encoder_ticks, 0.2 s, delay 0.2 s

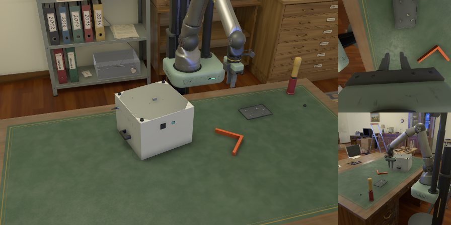R joints -23 12 -13 117 3 52 93, 449 76 167, -1 0 -100, 100 8 -1, 28. Torso joints 431. Base. Camera 1849 -665 1065, -78 24 -57, 28 96 2
1790,2180,1896,3383,2082,2634,3104,28,431,0,0,2048

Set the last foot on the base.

1707,2258,1940,3321,2092,2614,3226,28,431,0,0,2048
